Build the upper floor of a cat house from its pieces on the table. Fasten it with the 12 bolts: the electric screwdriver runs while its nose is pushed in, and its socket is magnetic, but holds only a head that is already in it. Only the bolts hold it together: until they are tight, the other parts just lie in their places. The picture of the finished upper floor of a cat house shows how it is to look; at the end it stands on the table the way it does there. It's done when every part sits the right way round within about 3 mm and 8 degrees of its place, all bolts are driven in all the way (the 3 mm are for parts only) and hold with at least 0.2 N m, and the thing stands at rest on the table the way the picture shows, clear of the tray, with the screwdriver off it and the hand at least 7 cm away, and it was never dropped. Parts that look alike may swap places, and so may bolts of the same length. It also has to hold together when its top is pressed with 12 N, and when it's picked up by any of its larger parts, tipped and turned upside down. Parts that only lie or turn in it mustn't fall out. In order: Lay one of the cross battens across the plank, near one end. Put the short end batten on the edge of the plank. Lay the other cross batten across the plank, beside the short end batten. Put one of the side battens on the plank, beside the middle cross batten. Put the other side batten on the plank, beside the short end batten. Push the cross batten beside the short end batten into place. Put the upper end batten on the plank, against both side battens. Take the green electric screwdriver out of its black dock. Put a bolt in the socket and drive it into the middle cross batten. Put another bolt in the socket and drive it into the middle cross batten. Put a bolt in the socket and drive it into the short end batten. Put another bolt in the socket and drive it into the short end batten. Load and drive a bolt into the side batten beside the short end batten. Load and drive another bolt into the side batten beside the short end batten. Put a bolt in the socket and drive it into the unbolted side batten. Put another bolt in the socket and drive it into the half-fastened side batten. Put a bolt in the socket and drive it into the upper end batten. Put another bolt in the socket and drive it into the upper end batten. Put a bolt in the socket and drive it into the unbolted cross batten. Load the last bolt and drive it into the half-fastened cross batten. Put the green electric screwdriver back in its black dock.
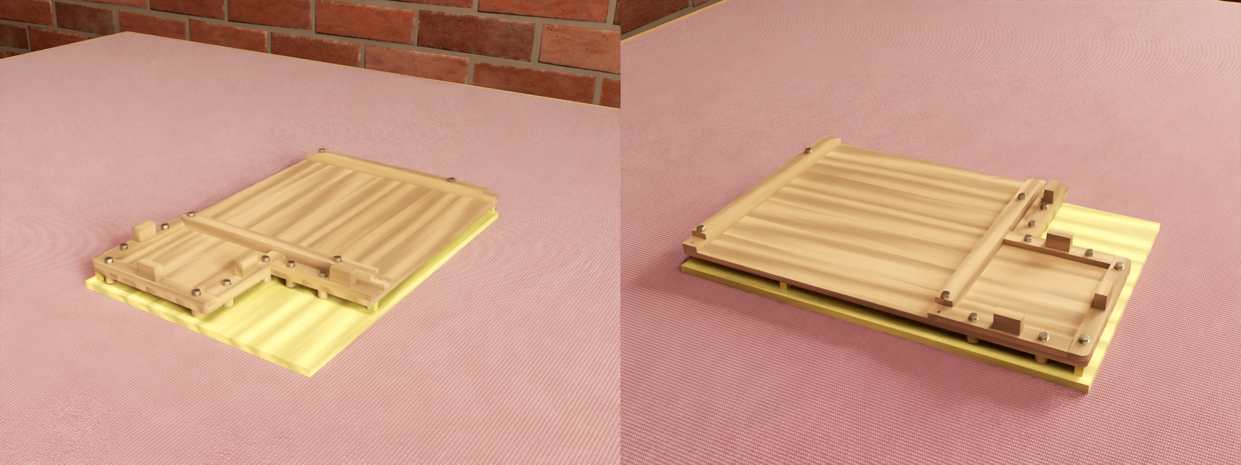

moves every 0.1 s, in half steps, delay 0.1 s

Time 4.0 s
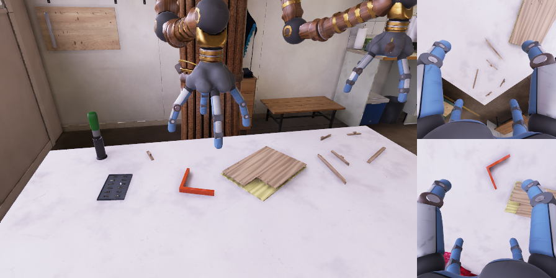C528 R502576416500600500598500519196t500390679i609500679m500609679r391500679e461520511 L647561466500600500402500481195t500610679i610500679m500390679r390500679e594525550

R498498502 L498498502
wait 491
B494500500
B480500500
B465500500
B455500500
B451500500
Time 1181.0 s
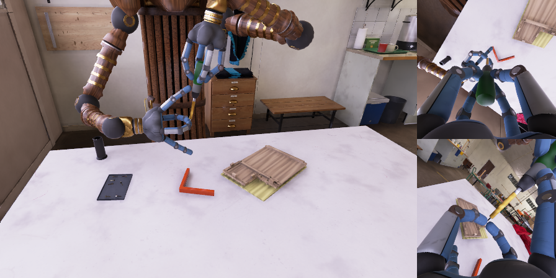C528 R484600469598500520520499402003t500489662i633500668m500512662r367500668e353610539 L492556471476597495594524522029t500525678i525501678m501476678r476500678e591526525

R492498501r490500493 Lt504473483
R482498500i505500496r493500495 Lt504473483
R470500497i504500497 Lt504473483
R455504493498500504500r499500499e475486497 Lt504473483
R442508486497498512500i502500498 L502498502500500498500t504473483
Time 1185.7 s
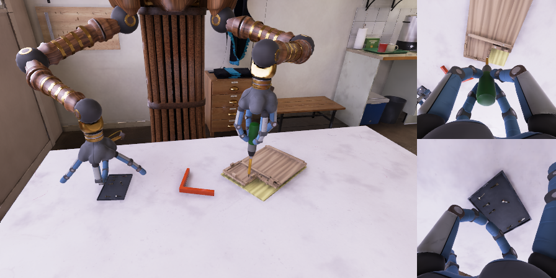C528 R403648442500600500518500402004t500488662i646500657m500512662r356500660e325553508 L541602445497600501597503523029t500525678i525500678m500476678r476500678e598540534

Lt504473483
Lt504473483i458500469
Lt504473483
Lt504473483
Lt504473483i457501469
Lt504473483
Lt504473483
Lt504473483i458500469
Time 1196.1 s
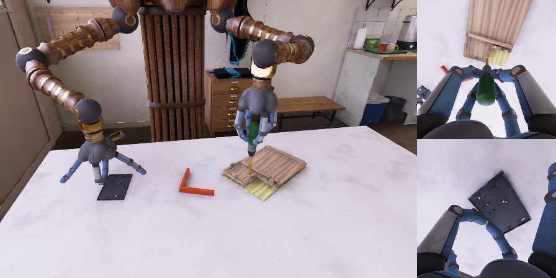C528 R403648442500600500518500402004t500488662i646500657m500512662r356500660e325553508 L541602445497600501597503523029t500525678i525500678m500476678r476500678e598540534

L502502500t504473483
L502504500t504473483
L500506502t504473483
L500508504t504473483
L500508504t504473483
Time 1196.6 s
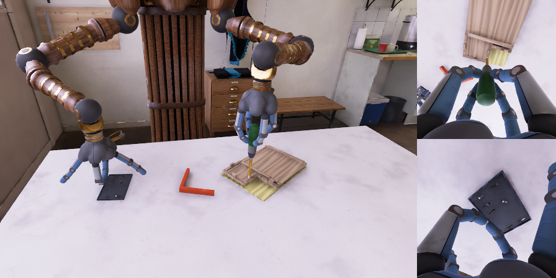C528 R403648442500600500518500402004t500488662i646500657m500512662r356500660e325553508 L541603445497600501597503523029t500525678i525500678m500476678r476500678e598540534

L502506504t504473483
L502504504t504473483
L502504504t504473483
Lt504473483
L500502502t504473483
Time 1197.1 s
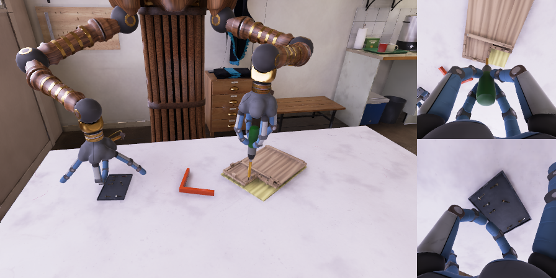C528 R403648442500600500518500402004t500488662i646500657m500512662r356500660e325553508 L541605445497600501597503523029t500525678i525500678m500476678r476500678e598542534

Lt504473483
Lt504473483
Lt504473483
Lt504473483
Lt504473483
Lt504473483
Lt504473483
Lt504473483
Lt504473483
Lt504473483
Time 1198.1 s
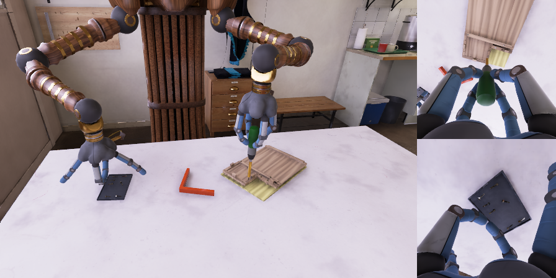C528 R403648442500600500518500402004t500488662i646500657m500512662r356500660e325553507 L541605445497600501597503524029t500525678i525500678m501476678r476500678e598542534

Lt504473483
Lt504473483
Lt504473483
Lt504473483
Lt504473483m501537474
Lt504473483
Lt504473483
Lt504473483
Lt504473483
Lt504473483
Lt504473483
Lt504473483
Lt504473483
Lt504473483
Lt504473483
Lt504473483r532500479
Lt504473483
Lt504473483
Lt504473483
Lt504473483
Lt504473483
Lt504473483
Lt504473483
Lt504473483
Lt504473483
Lt504473483
Lt504473483
Lt504473483
Lt504473483
Lt504473483i459499471
Lt504473483
Lt504473483
Lt504473483
Lt504473483
Lt504473484
Lt504473484
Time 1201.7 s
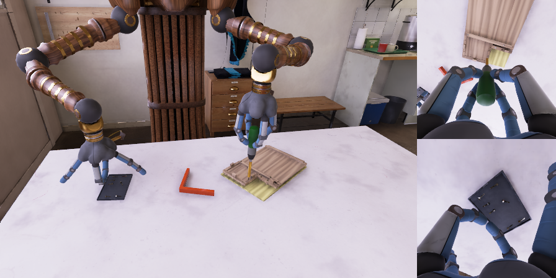C528 R403648442500600500518500402004t500488662i646500657m500512662r356500660e325553507 L541605445497600501597503523029t500525678i525500678m501476678r476500678e598542534

Lt504473483
Lt504473483m501537475
Lt504473483
Lt504473484
Lt504473484
Lt504473484
Lt504473483
Lt504473483
Lt504473484
Lt504473484
Lt504473484
Lt504473483
Lt504473483
Lt504473484
Lt504473484
Lt504473484
Lt504473483
Lt504473483
Lt504473484
Lt504473484
Lt504473484
Lt504473484
Lt504473484
Lt504473484
Lt504473483
Lt504473483
Lt504473484
Lt504473484m500537475
Lt504473484
Lt504473484
Lt504473483i458499470
Lt504473483
Lt504473484
Lt504473484i459500471
Lt504473484
Lt504473483
Lt504473483i458499470
Lt504473483
Lt504473484
Lt504473484i459500471
Lt504473484m501537475
Lt504473483i458500470
Lt504473483
Lt504473484
L502502502t504473484i459500471
L502500502t504473484
L502498502t504473483
Lt504473483
L500498502t504473483i458499470
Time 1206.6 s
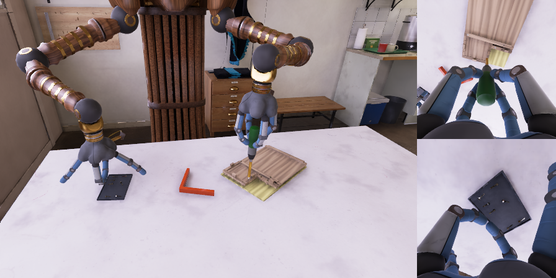C528 R403648442500600500518500402004t500488662i646500657m500512662r356500660e325553507 L541605445497600501597503524029t500525678i525500678m500476678r476500678e598542534

L500496502t504473483
Lt504473484
L502498502t504473483
L502500502t504473483
L502502504t504473483
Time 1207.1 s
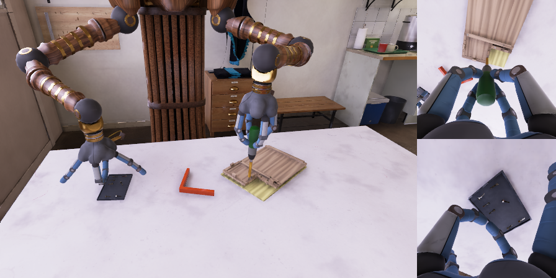C528 R403648442500600500518500402004t500488662i646500657m500512662r356500660e325553507 L541605445497600501597503523029t500525678i525500678m500476678r476500678e598542534

Lt504473483
Lt504473483i458500470
L500496502t504473483
Lt504473483
Lt504473483
Lt504473483
Lt504473483
Lt504473483
Lt504473483
Lt504473483
Lt504473483r533500478
Lt504473483
Lt504473483i459499471
Lt504473483
Lt504473483
Lt504473483i458500470
Lt504473483
Lt504473483
Lt504473483i459499471
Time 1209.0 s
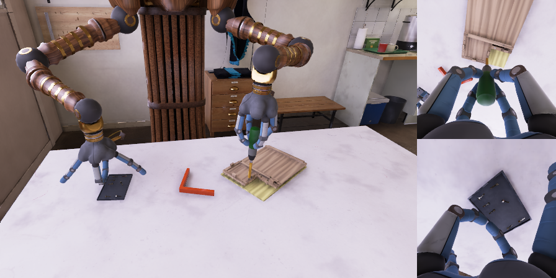C528 R403648442500600500518500402004t500488662i646500657m500512662r356500660e325553508 L541606445497600501597503523029t500525678i525500678m501476678r476500678e598542534

Lt504473483
Lt504473483
Lt504473483i458500470
Lt504473483
Lt504473483
Lt504473483i459499471
Lt504473483
Lt504473483
Lt504473483i458500470
Lt504473483
Lt504473483
Lt504473483i459499471
Lt504473483
Lt504473483
Lt504473483i458500470
Lt504473483
Lt504473483
Lt504473483i459499471
Lt504473483
Lt504473483
Lt504473483i458500470
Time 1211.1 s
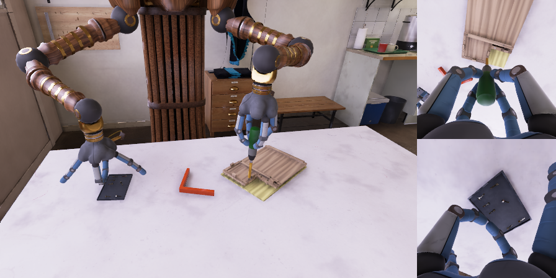C528 R403648442500600500518500402004t500488662i646500657m500512662r356500660e325553508 L541606445497600501597503523029t500525678i525500678m501476678r476500678e598542534

Lt504473483
Lt504473483
Lt504473483i459499471
Lt504473483
Lt504473483
Lt504473483i458500470
Lt504473483
Lt504473483
Lt504473483i459499471
Lt504473483
Lt504473483
Lt504473483i458500470
Lt504473483
Lt504473483
Lt504473483i459499471
Lt504473483
Lt504473483
Lt504473483i458500470
Lt504473483
Lt504473483
Lt504473483i459499471
Lt504473483m500537475
Lt504473483
Lt504473483i458500470
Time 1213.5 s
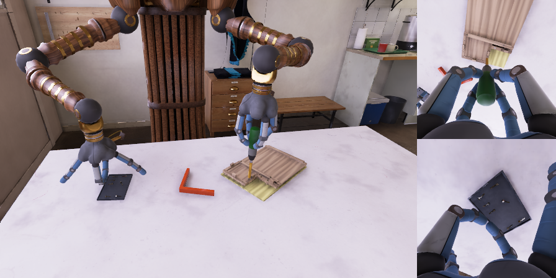C528 R403648442500600500518500402004t500488662i646500657m500512662r356500660e325553508 L541606445497600501597503523029t500525678i525500678m501476678r476500678e598542534

Lt504473483
Lt504473483
Lt504473483
Lt504473483
Lt504473483
Lt504473483
Lt504473483
Lt504473483
Lt504473483
Lt504473483
Lt504473483
Lt504473483
Lt504473483m501537475
Lt504473483r533499478
Lt504473483
Lt504473483i459500471
Lt504473483
Lt504473483i459499471r533500478
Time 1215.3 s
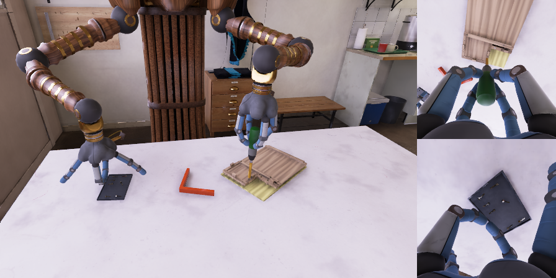C528 R403648442500600500518500402004t500488662i646500657m500512662r356500660e325553508 L541606445497600501597503523029t500525678i525501678m501476678r476500678e598542534

Lt504473483m500537475
Lt504473483
Lt504473483i458499470
Lt504473483
Lt504473483
Lt504473483
Lt504473483
Lt504473483
Lt504473483
Lt504473483
Lt504473483
Lt504473483
Lt504473483i458500470
Lt504473483
Lt504473483
L500500502t504473483
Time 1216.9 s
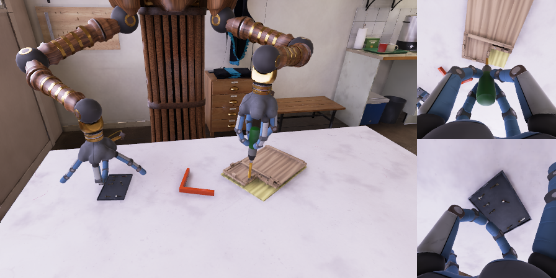C528 R403648442500600500518500402004t500488662i646500657m500512662r356500660e325553508 L541606445497600501597503523029t500525678i525500678m500476678r476500678e598542534

L500506502t504473483
L500508502t504473483
L500508502t504473483
L500508504t504473483i459500471
L500510504t504473483
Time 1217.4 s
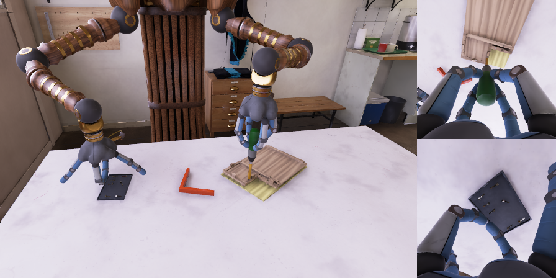C528 R403648442500600500518500402004t500488662i646500657m500512662r356500660e325553508 L541608445497600501597503523029t500525678i525500678m500476678r476500678e597543534

Lt504473483
Lt504473483
L500508502t504473483
Lt504473483
Lt504473483
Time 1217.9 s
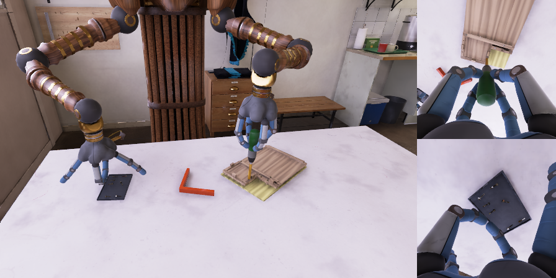C528 R403648442500600500518500402004t500488662i646500657m500512662r356500660e325553507 L541608445497600501597503523029t500525678i525500678m500476678r476500678e597544534

Lt504473483
L500508504t504473483
Lt504473483
Lt504473483
Lt504473483
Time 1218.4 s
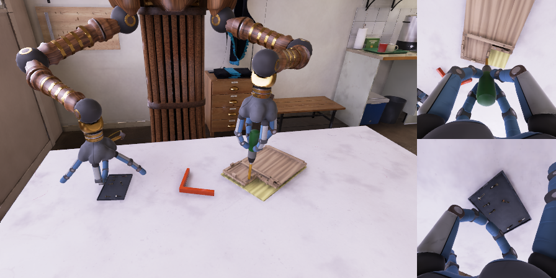C528 R403648442500600500518500402004t500488662i646500657m500512662r356500660e325553507 L541609445497600501597503523029t500525678i525500678m500476678r476500678e597544534

Lt504473483e464596502
Re505496493 Lt504473483
R504502502 Lt504473483
R510506501500498500500 Li460500472m500539473r538500473
R515512504500496500500
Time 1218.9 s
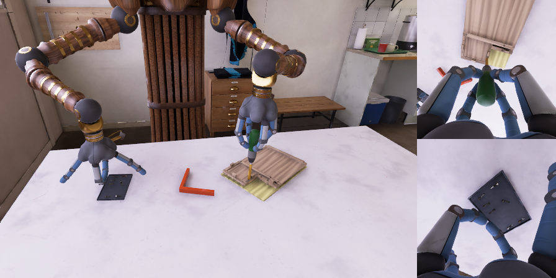C528 R403649442500600500518500402004t500488662i646500657m500512662r356500660e325552507 L541609445497600501597503524029t500525678i525500678m500476678r476500678e593555535

R515514504
R510516503500498500500 L500508502m499538473
R504514502
R500512502
R500508502 L498508502
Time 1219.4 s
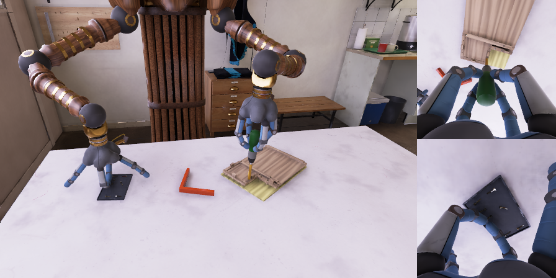C528 R405653442500600501520501402004t500488662i646500657m500512662r356500660e328555506 L542609445497600501597503524029t500525678i525501678m501476677r476500677e593555535

R500504502
R500502502
L500508504
hold
R502498500
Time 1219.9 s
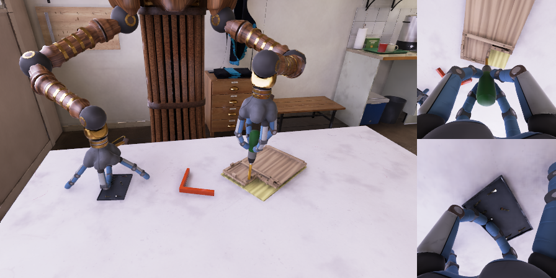C528 R405655442500600501520500402004t500488662i646500657m500512662r356500660e328556506 L541609445497600501597503524029t500525678i525501678m501476677r476500677e593555535

L498508502m499538474
hold
hold
R500500502
R500502504 L500508504
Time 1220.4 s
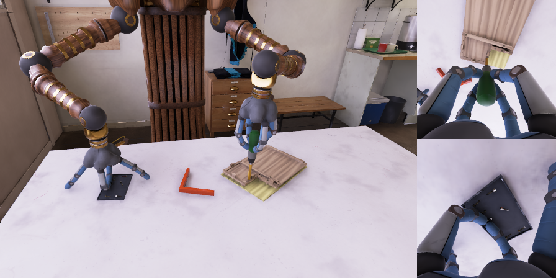C528 R405655442500600501520500402004t500488662i646500657m500512662r356500660e328556506 L541609445497600501597503524029t500525678i525500678m501476677r476500677e593556535

Rt500505500m500496500r498500498
R500500502 L498508502
Rm500496501 L498508502i459499472
Rt500500499m500499499
Rt500503498i499500502m500495497r499500499
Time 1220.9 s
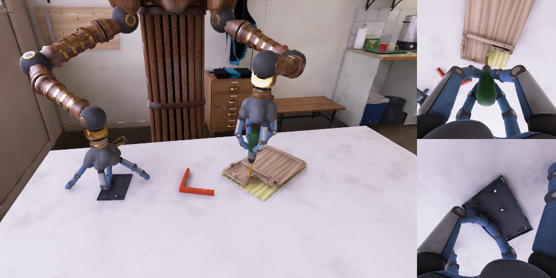C528 R405655442500600500520500402000t500492663i646500657m500509663r358500661e328556506 L541609445497600501597503524029t500525678i525500678m500476677r476500677e593556535

Rt500505496i496500504m500492494r503500502 L498510502
Ri492500506r507500505
Ri490500508r507500505
Ri491500507r505500504 L500508504
Ri495500504r504500503
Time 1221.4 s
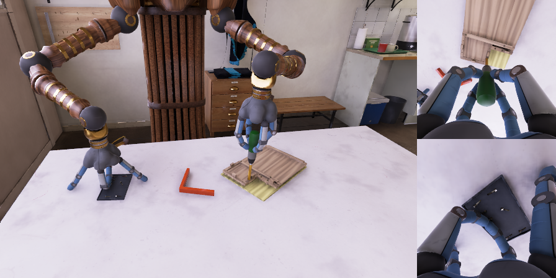C528 R405655442500600500520500402000t500493662i635500666m500508662r366500667e328556506 L541610445497600501597503524029t500525678i525500678m500476677r476500678e593556535

L500510502
Rt500503498m500495497
Ri498500501m500496497r501500501 Lm500538474
Ri500501500r499500499
hold
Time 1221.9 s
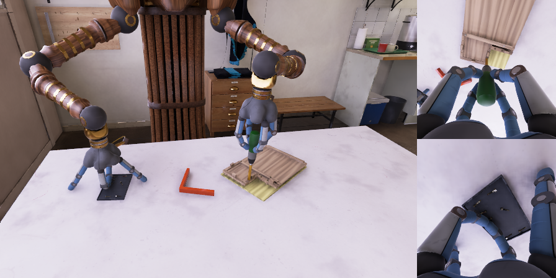C528 R405655442500600500520500402000t500493662i634500667m500507662r367500668e328556506 L541610445497600501597503524029t500525678i525500678m500476677r476500678e593556535

R502500500i498500501
R502496500i499500501r504500503 L498510504
R500488500t500502499i499500501m500497498r505500503
R500482500i498500501r503500502
R500476502t500501499i501500499e497484494
